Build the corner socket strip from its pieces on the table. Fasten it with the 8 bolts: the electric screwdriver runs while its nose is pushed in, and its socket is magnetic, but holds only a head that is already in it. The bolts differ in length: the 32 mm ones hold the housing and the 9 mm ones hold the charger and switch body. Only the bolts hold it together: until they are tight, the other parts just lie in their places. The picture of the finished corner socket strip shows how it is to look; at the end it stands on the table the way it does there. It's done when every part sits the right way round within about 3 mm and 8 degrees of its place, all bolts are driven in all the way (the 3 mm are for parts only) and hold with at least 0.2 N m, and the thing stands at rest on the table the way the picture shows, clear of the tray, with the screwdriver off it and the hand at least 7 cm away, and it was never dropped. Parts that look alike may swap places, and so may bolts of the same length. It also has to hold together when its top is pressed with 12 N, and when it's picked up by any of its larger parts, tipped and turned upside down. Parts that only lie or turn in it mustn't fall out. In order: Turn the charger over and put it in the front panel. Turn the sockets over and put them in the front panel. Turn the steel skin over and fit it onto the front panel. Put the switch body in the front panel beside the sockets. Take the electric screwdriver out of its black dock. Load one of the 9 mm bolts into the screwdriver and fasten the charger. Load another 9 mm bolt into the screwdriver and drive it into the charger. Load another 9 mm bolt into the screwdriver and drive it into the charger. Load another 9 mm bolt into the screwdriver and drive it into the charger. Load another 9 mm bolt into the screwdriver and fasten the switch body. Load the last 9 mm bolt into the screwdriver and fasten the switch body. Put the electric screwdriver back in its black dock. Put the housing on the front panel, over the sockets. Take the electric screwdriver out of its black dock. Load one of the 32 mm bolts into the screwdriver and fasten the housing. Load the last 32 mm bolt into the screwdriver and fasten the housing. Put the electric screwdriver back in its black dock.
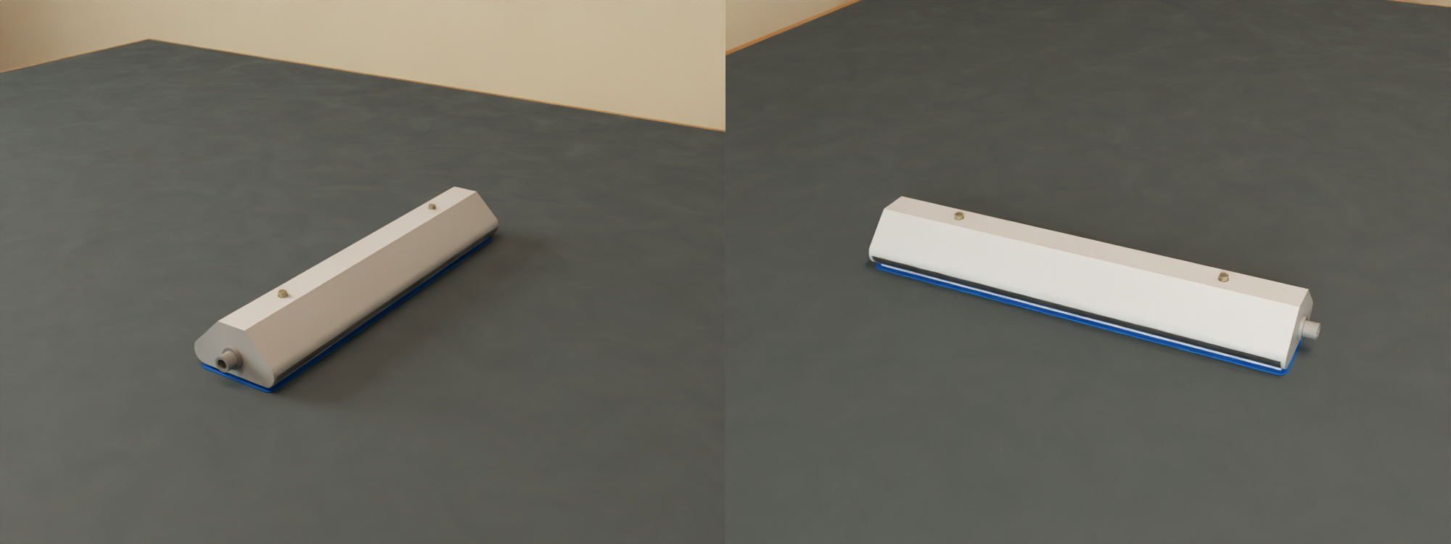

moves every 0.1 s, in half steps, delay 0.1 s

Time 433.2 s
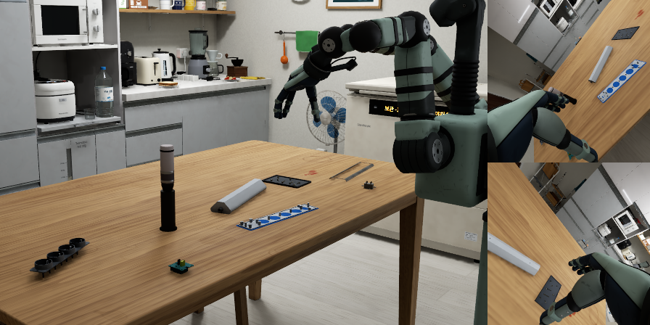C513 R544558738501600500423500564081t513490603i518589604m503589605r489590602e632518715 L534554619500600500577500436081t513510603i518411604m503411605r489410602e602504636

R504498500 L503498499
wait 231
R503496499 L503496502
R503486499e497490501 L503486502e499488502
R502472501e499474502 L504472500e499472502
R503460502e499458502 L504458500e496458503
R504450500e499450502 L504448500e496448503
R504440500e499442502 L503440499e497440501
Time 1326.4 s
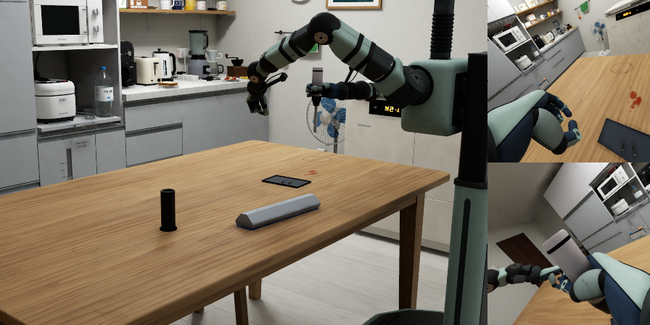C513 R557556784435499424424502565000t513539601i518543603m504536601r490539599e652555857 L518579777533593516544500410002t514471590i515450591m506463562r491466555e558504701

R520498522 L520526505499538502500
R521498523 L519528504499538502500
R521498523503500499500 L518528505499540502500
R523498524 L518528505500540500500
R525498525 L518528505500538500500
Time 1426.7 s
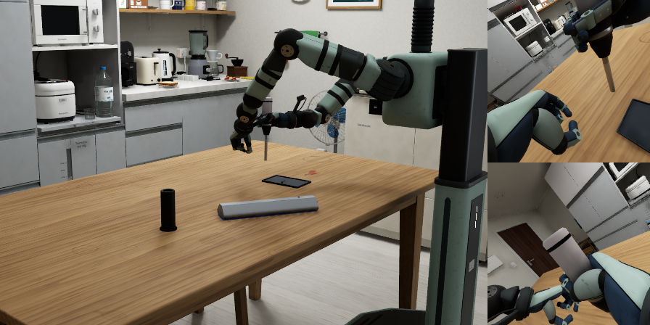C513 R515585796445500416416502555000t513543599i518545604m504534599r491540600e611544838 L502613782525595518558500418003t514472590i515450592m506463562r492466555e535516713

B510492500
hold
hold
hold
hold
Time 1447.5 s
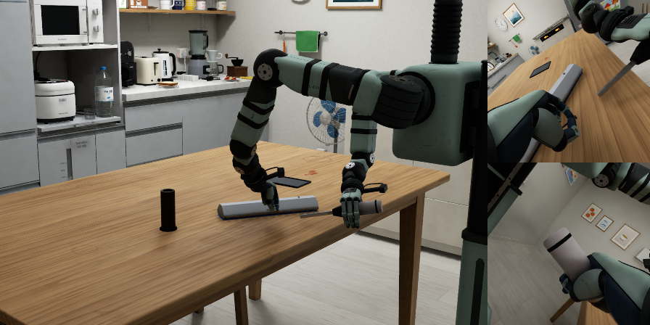C513 R578636655501585448467451419000t514543599i518545604m504534599r491538599e594547718 L524631670530595493479500402000t515467590i516456591m506462553r491464548e519526620

Rr500497499
hold
R502498501r500496498
L503498499
Rr501495498
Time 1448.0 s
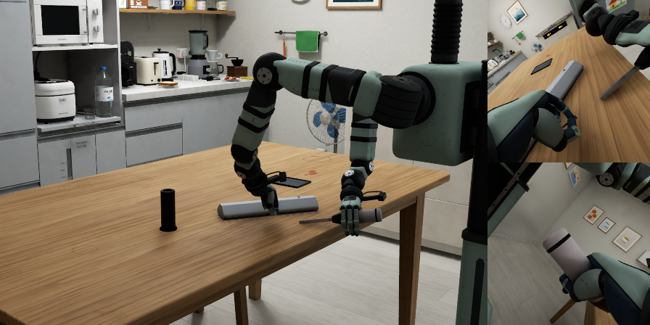C513 R578641654500585448468451419000t514543599i518545604m504534599r490539600e594551717 L524633670530595494481500402000t515467590i516456591m506462553r491464548e518528620

hold
Rr501496498
Rr500497499
Rr500498499
hold
Rr501496498
hold
Rr500497499
Rr500499500
hold
Rr501496498
Rr500496498
Rr500497498 L504500500
Rr500498499 L519502504
Rr500497499 L536506506
Rr500498499 L546512508
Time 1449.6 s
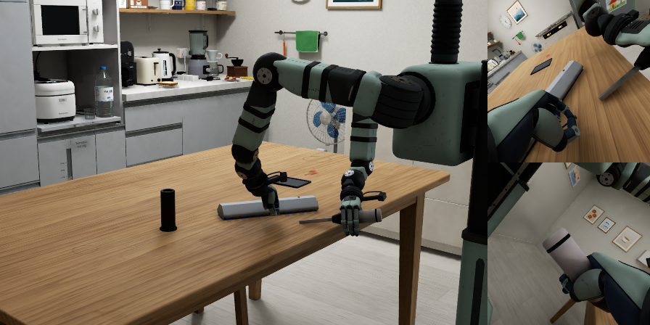C513 R578641654500585448468451419000t514543599i518545604m504534599r491539599e594551717 L525634670530595494481500402000t515467590i516456591m506462553r491464548e518528620

L550518505
Rr501496498 L540520502
Rr501497499 L528520500
L515512497
Rr500499500
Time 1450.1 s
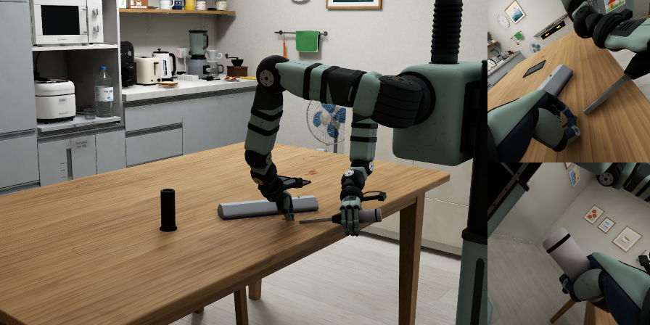C513 R578641655500585448468451419000t514543599i518545604m504534599r491539599e594551717 L535638671530595494481500402000t515467590i516456591m506462553r491464548e520530624

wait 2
Rr500497499
hold
L501502498
Rr501496498 L501504498
L502504501
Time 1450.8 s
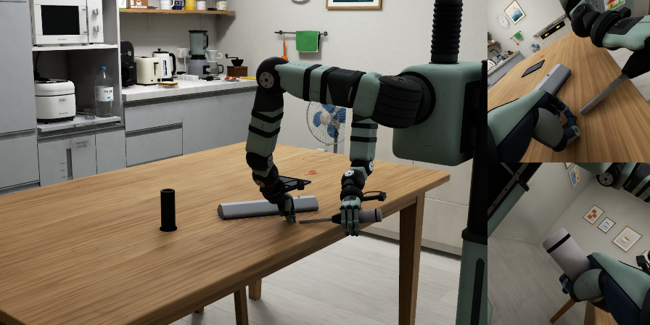C513 R578641654500585448468451419000t514543599i518545604m504534599r490539599e594551717 L536639671530595494481500402000t515467590i516456591m506462553r491464548e520531625

L502502501
Rr500499500
Li500503499
hold
Rr500497499
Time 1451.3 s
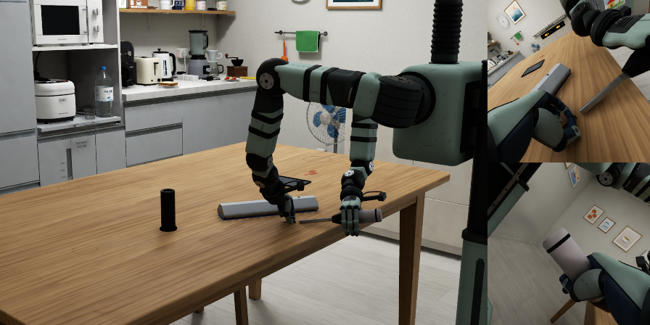C513 R578641654500585448468451419000t514543599i518545604m504534599r491540600e594551717 L536640671530595494481500402000t515467590i516456591m506462553r491464548e520532625

hold
Rr500496498
hold
Rr501496498
Rr501496498
hold
Rr500498499
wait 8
Lt500495498
hold
hold
hold
hold
hold
hold
R497498501 L503498499
R493496501 L503494499
R490496501 L500492500
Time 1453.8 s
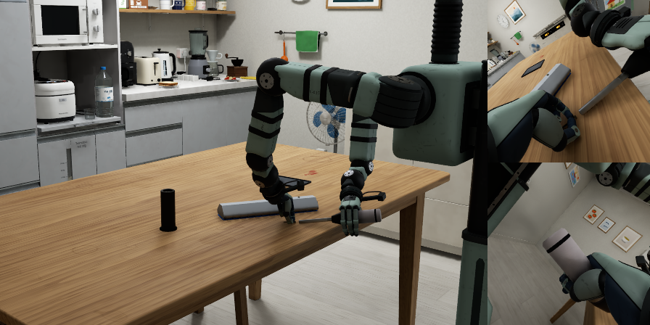C513 R577641655500585448468451419000t514543599i518545604m504534599r490539599e594551717 L536639671530595494481500402000t515467590i516456592m506462553r491464548e520532625

R490498501
R490498501 L501500498
R489498503 L503500499
R489498503
R489498503 L503496499
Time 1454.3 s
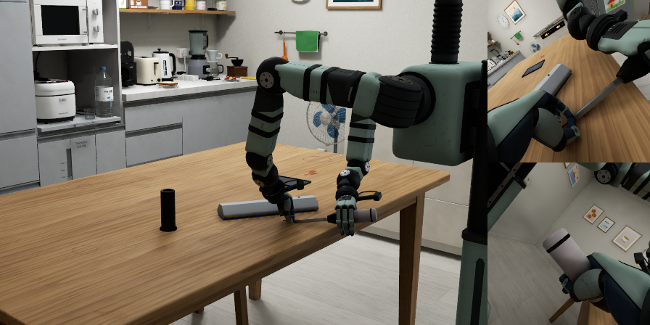C513 R574641655500585448468451419000t514543599i518545604m504534600r490539599e594552717 L536639671530595494481500402000t514467590i516456592m506462553r491464548e520531625

R486496504 L504498497501502498500
R486496504i499475485 Li501504498
Lt501496498i501504497
R495498502 L508500498
hold
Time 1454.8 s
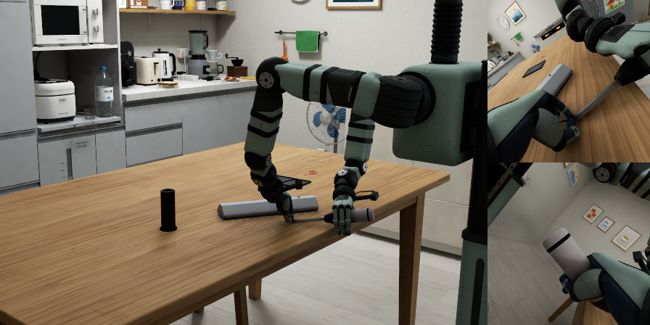C513 R572641655500585448468451419000t514543599i517545604m504534600r490539599e594552717 L535639672530595495481501402000t514466590i516455592m506462553r491464548e520531624

Ri499476486 Lt501497498
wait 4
Rr500498500
hold
R502498501
R507498499r501496498
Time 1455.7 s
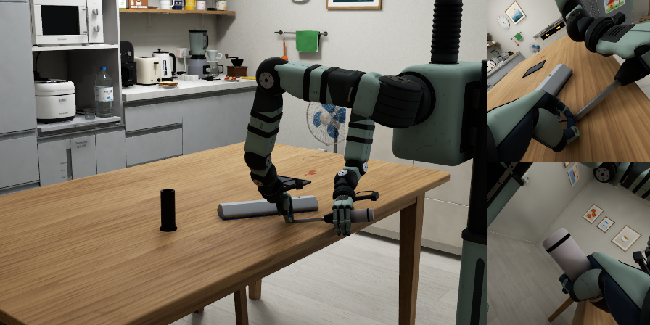C513 R572641655500585448468451419000t514543599i518545604m504534600r490539600e594552717 L535639672530595495481501402000t514466590i516455592m506462553r491464548e520531624

R510498499r501495498
R514498496r501496498
R519498495r501498499 L505502498
R519498495r501498499 L504506497t501498499i501503498
R515496497r500499500 Lt500499500i500501500
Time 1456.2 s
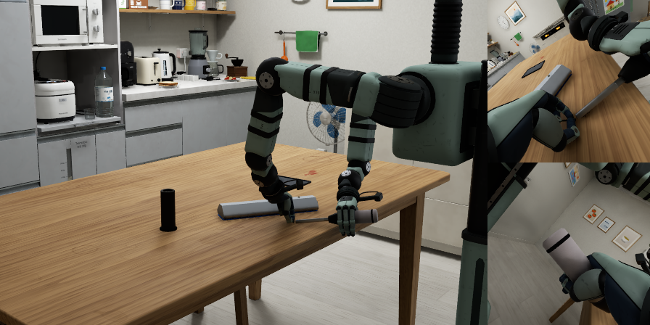C513 R576641655500585448468451419000t514543599i517545604m504534600r491538599e594552717 L536639672531595495481501402000t514466589i516455591m506462553r491464548e520531624

R510496499r499500500 Lt500500501i500499500
Lt500501500
R503498499r500497499 Lt500502500i500499500
Rr501495498 Lt500503501i500499500
hold
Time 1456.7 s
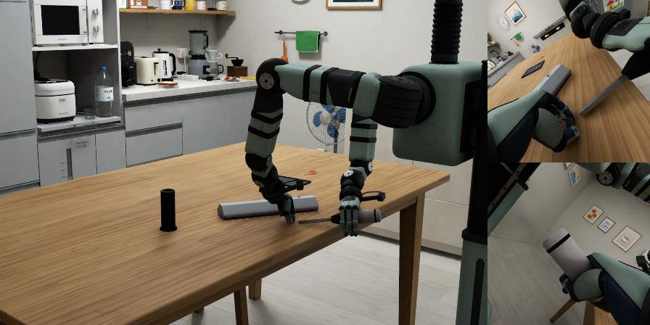C513 R577641654500585448468451419000t514543599i517545604m504534600r490540600e594551717 L536639672531595495481501402000t514466588i516454592m506462553r491464548e520532624

Rt505524484 Lt500503502
Rr501497499
Lt500503502
Rr500498499 Lt500503502
Rr500499499 L503502499t500502502
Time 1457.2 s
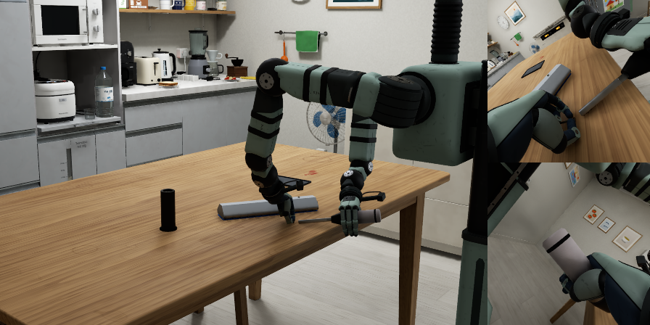C513 R577641654500585448468451419000t514543599i517545604m504534599r491539600e594552717 L536639671531595495481501402000t514469589i516453592m506462553r491464548e520532624

Li500503500m499501509r500502508
Rr500498499 L503500499t501499500i500501500
Rr500499500 Lt501496498i500503498m500501506r500501505
Lt501495498i501503498m500500499r500499499
Rr500498499 Lr500500497
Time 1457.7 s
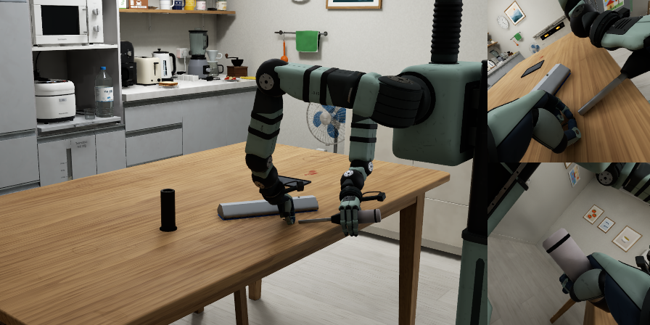C513 R577641654500585448468451419000t513543599i517545604m504534599r491540600e594551717 L536640671531595494481501402000t515469590i516455591m505464561r492466554e520532625

Rr500497499 Lt500496499m500500497
Li500503499m500500497r500500498
L501498498r500500498
Rr501496498 Lm500500497r500500498
Lt500497499r500500498
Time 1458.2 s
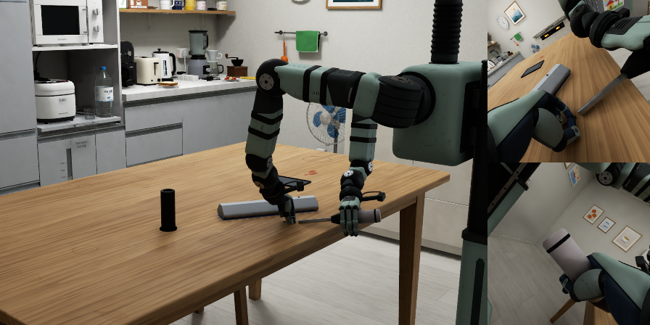C513 R577641654500585448468451419000t513543599i517545604m504534599r490539600e594551717 L536640671531595495481501402000t515467590i516456591m505463556r492466551e520532625

Lm500500498r500499498
Rr500499500 Lm500499498
Lr500499499
Lr500499499
Rr500498499
Rr500497499
hold
hold
Rr501496498
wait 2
Rr500499500
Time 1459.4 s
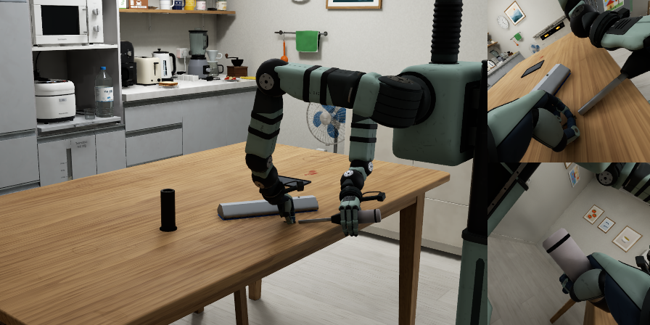C513 R577641654500585448468451419000t513543599i517545604m504534599r491539599e594552717 L536640671531595494481501402000t515467590i516456591m505462553r492464548e520532624

Rr499500500 Li501504498
hold
Rr500497499
Rr501496498
Rr501495498
Rr500497498
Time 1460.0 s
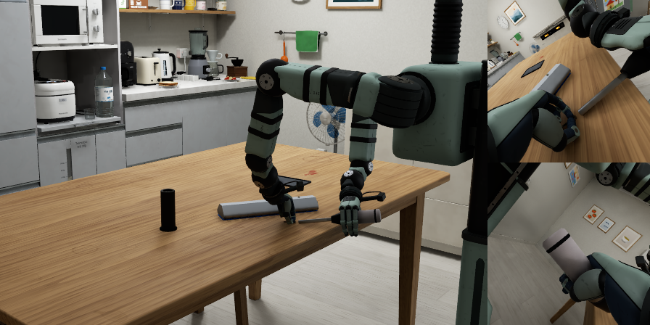C513 R577641654500585448468451419000t513543599i517545604m504534599r491539599e594552717 L536640671531595494481501402000t515467590i517456591m505462553r492464548e520532624

Rr500499500 Lt501497499
Rr500498499
hold
Li500503498
R498498499 L503498499
R496496500 L503494499
R493496501
R493498501
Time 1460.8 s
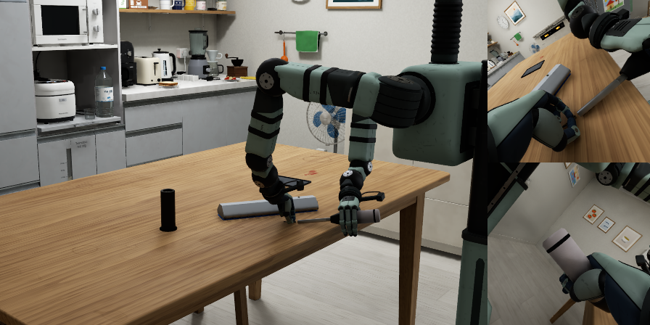C513 R576641654500585448468451419000t513543599i517545604m504534599r490539599e594552717 L536639671531595494481501402000t515467590i516456591m505462553r492464548e520532624

R493498501
R492498502
R491498504
R488498505 Li500504498
R488498505 L503498499
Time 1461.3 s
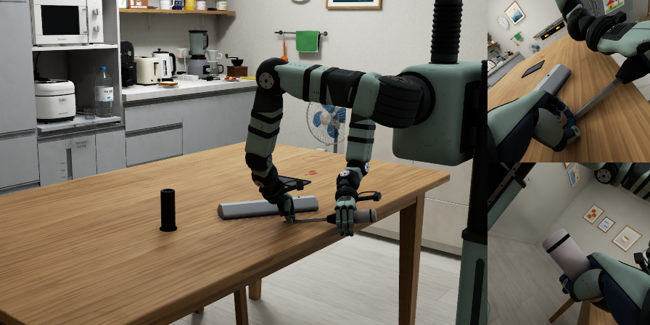C513 R574641655500585448468451419000t513543599i517545604m504534599r490539599e594552717 L536639671531595495481501402000t515467590i516456591m505462553r492464548e520531624

R488498505
R491496504
Lt502496498
R495496502
hold
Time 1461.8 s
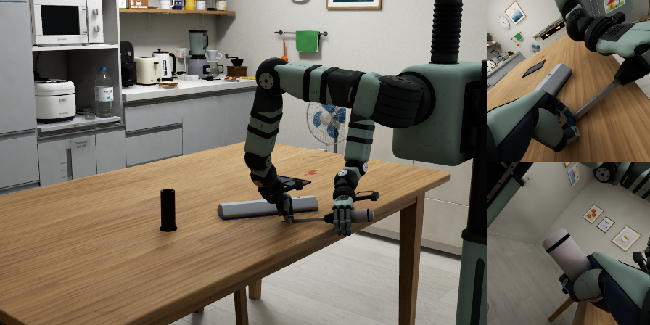C513 R572641655500585448468451419000t514543599i518545604m504534599r490539599e594552717 L535639672530595495481501402000t514466590i516455592m505462553r492464548e520531624

Rm500501501
hold
Lt502497499i501505497
hold
hold
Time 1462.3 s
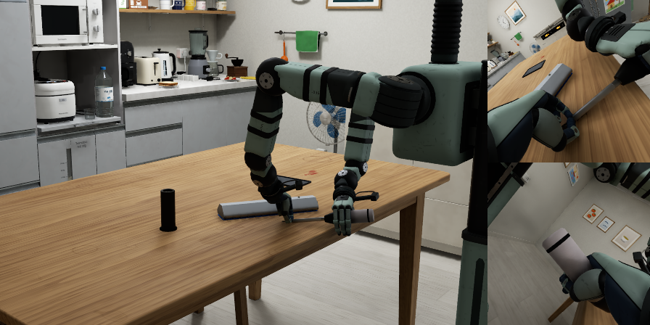C513 R572641655500585448468451419000t514543599i518545604m504534599r490539599e594552717 L535639672530595495481501402000t514466590i516455592m505462553r492464548e520531624

Li501504498
Lt500499500i500502499
Lt500501500i500499500
hold
Lt501502500
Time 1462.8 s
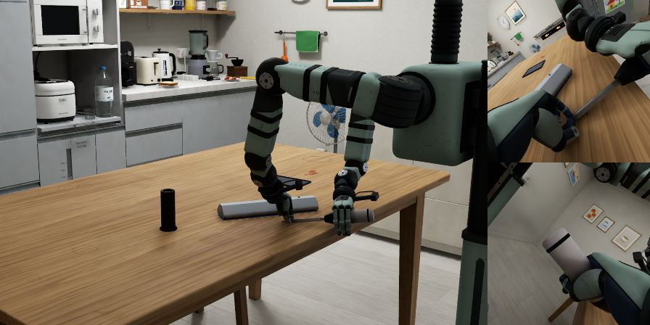C513 R572641655500585448468451419000t514543599i518545604m504534599r490539599e594552717 L535639672530595495481501402000t513466590i515454592m505462553r492464548e520531624

Lt501502500i500500499
Lt503503500i500498499
hold
R499498502 Lt504503501
Lt505502501
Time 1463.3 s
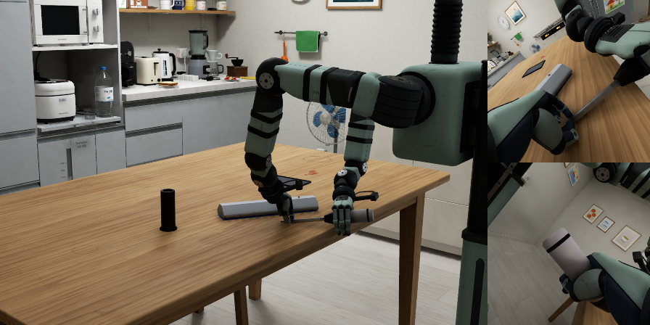C513 R572641655500585448468451419000t513543599i518545604m504534599r490539599e594552717 L535639672531595495481501402000t511469589i516452591m505462553r492464548e520531624

R502498501
R504498500 Lt506502501
R507496499
R513496498 Lt505501501
R518496496 Lt502500500m500500502r500501502
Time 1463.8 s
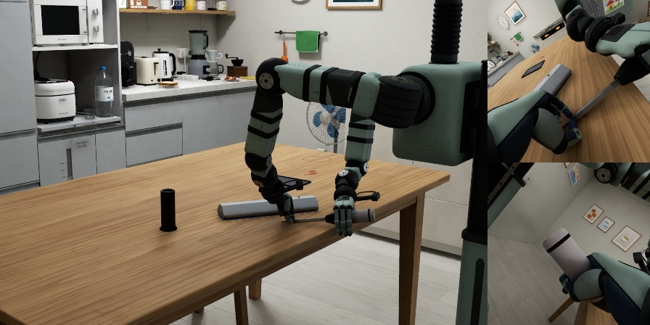C513 R573641655500585448468451419000t513543599i517545604m504534599r490539599e594552717 L536639671531595494481501402002t515471590i515452591m505462553r492464548e520531624

R521498496 Lt498498500m500501505r500501504
R522498494 Lm500500505r500502505
R516498495 Lt498499500m500500505r500501505
Rr500498500 Lm500500502r500501504
Lm500500502
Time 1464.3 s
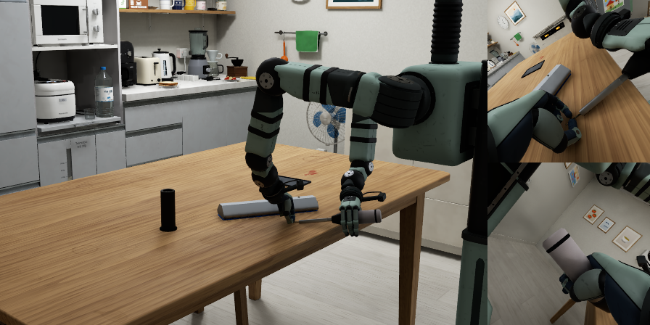C513 R577641654500585448468451419000t513543599i517545604m504534599r490539599e594552717 L536639671531595494481501402000t515470590i515451591m505463559r492466553e520531624

Lm500500502
Rr501496498
Rr501495498 Lm500500502
hold
Rr501497499
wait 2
Rr500499499
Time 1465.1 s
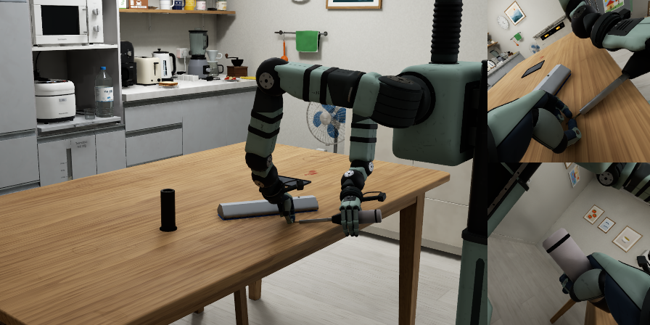C513 R577641654500585448468451419000t513543599i517545604m504534599r491539600e594552717 L536639671531595494481501402000t515470590i516451591m505463562r492467555e520531624

Rr499499500
hold
Rr500498499
Rr501495497
Rt505524485
Rr501497499
Rr500499500
hold
hold
Rr500497499
hold
hold
Rr501496498
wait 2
Rr500498499
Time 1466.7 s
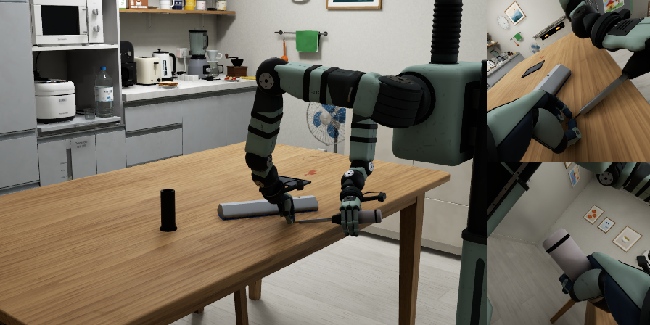C513 R577641654500585448468451419000t513543599i517545604m504534599r491539600e594552717 L536639671531595494481501402000t515470590i516451591m505463562r492467555e520531624

Rr500499500
hold
Rr500498499
hold
Rr500497499
Rr501497499
hold
hold
Rr500498499
Rr500499500
Rt505524484
Rr500498499
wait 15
Rt505524485
hold
hold
hold
R501490498 L500494500
R500470500 L495486502
R496452495500504496500 L488474500
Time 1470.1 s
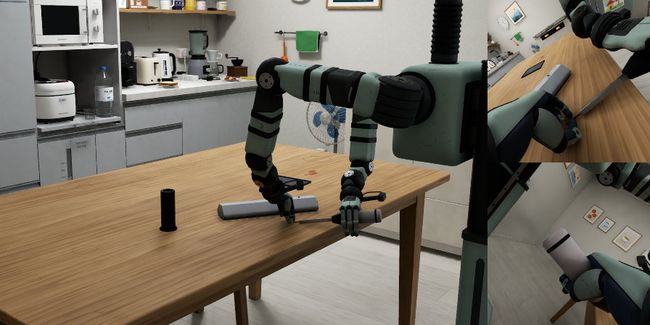C513 R577640654500585448468451419000t513543599i517545604m504534599r491539599e594551717 L536639671531595494481501402000t515470590i516451591m505463562r492467555e520531624

R487442486501512487500 L482464499
R477438476500520479500 L480456495500498500500
R469436473497524477500 L476448486500496500500
R465434476495526476500 L472442480500496500500
R459434479495528476500 L474440474500496500500
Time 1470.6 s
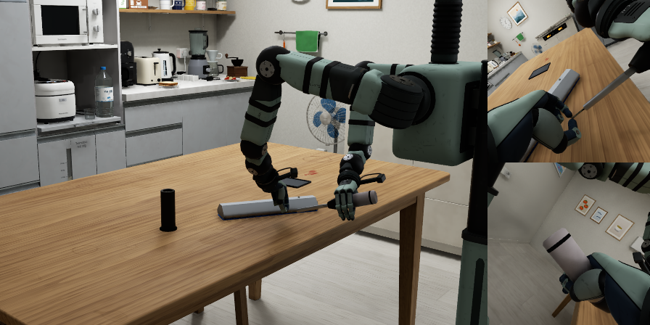C513 R573626650505585447452455425000t513543599i517545604m504534599r491539599e593538717 L531629671531595495482501402000t515470590i516451591m505463562r492466555e520523621

R455434482493528475500 L472442468500496500500
R452436482492526477500 L469448462500494500500
R448438487489526478500 L467456456
R443442491488528477500 L465464453499496502500
R440444496487528479500 L462472449497496501500
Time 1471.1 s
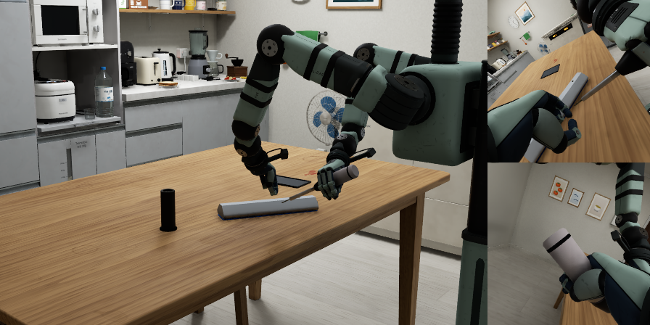C513 R560610645509579439426464443000t513543599i517545604m504534599r491539599e593525715 L522615662531595497486501401000t515470590i516451591m505463562r492466555e520511611

R438448500486528481500 L460480445498496499500
R435450505485528482500 L458488444500496500500
R433452508482528483500 L455492445500494500500
R434454511482526483500 L455494454500492500500t500502500i500498500
R432456515481526485500 L454498472500490500500
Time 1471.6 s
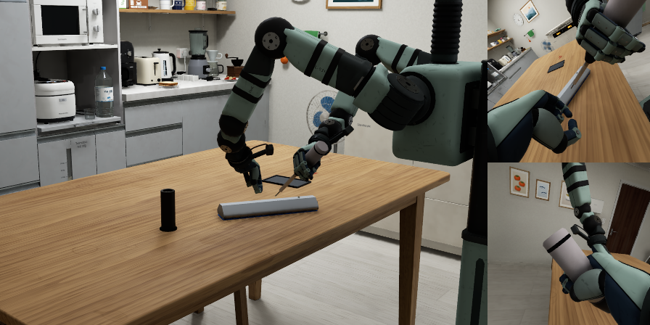C513 R543597645506568427409474468000t513543599i517545604m504534599r491539599e595520715 L511611647531595497491500400000t515470590i516451591m505463562r492466555e519508600

R431460521480528487500 L456500489500486500500
R432464526477528487500 L464502503500480500500
R437466531478528490500 L473502512499476502500
R438468532477528492500 L475502520499474502500
R442472534476528493500 L472500526499474502500
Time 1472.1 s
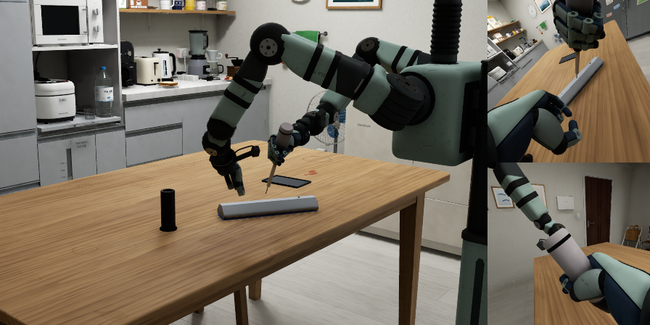C513 R524586650495552414401483496000t513543599i517545604m504534599r491539599e596522716 L499611645531595502506500400003t515472590i516450591m505463562r492466555e517511594

R443476539476528493500 L472500530500476500500
R444478542477528496500 L471500532500476500500
R446478543476528498500 L472500533500474500500
R450480543476528498500 L474500534499474502500
R457482544477528501500 L474500534501474503500
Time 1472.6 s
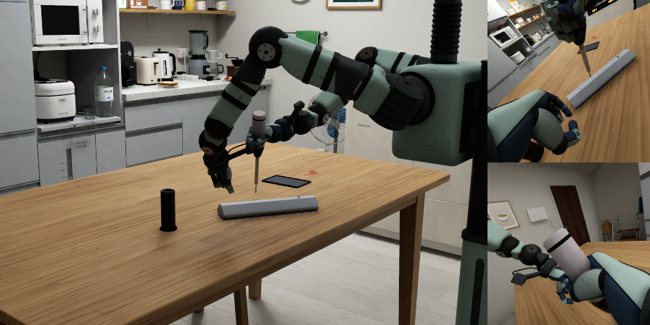C513 R507580660475532408403491523000t513543599i517545604m504534599r491539599e596529719 L491612652530595509529499404003t515472590i516449591m505463562r492466555e516513596

R462486547476528502500 L474500534501474503500
R465488549475528504500 L475500532500476500500
R469492547476528505500 L479502529500478500500
R476498544480526507500 L481502526500480500500
R481504533485520506500 L484500521499484502500
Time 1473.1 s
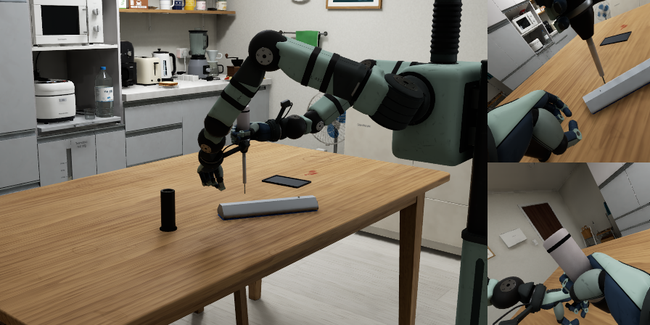C513 R496577671454512412411498546000t513543599i517545604m504534599r491539599e596539720 L484613661528595515548500412003t515472590i516449591m505463562r492466555e516515601

R489516519491510504500 L487500515499488502500
R494520506496504503500 L494498510502492501500
L499498506
hold
R504496500501500498500
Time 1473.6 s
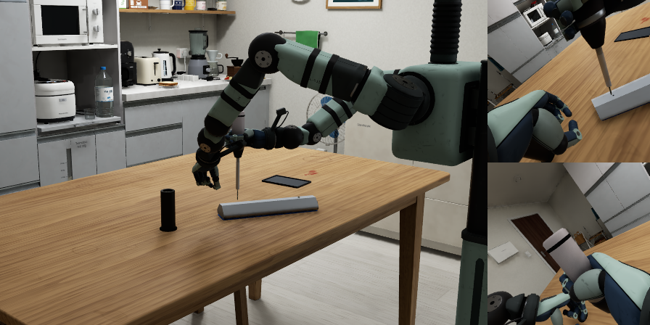C513 R491580677444501417417500556000t513543599i517545604m504534599r491539599e595547719 L480613665526595518558500418003t515472590i516449591m505463562r492466555e516516603

hold
hold
hold
R503496499503500499500
hold
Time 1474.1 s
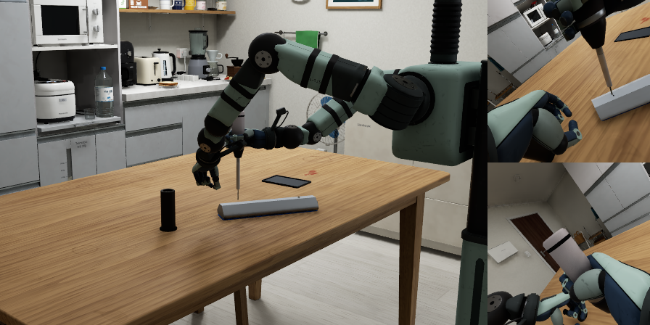C513 R491580677444501417417501556000t513543599i517545604m504534599r491539599e595547719 L480613665525595518558500418003t515472590i516449591m505463562r492466555e516516603

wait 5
Rr500497499
hold
hold
Rr501496498
hold
Rr501497499
Rt505524484r500499500
